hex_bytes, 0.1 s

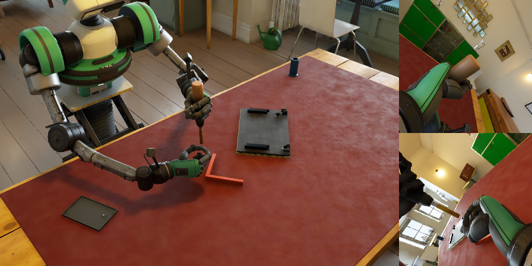R 13 824 1085, 48 -11 87, 87 3 -48, 0, tips 17 39 106, 19 51 108, 6 44 70, -10 41 63, -21 40 57. L -33 648 1018, -44 5 -89, -89 4 45, 0, tips 15 -49 121, 23 -43 123, 5 -46 123, -9 -33 64, -21 -36 65. Base. Camera 1720, 0 58 82, 100 0 0

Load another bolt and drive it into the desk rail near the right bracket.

800800800800800800FF2800800800800800800800800800800800800800800800800800800800800800FFF800800800800800800800800800800800800800800800800800800
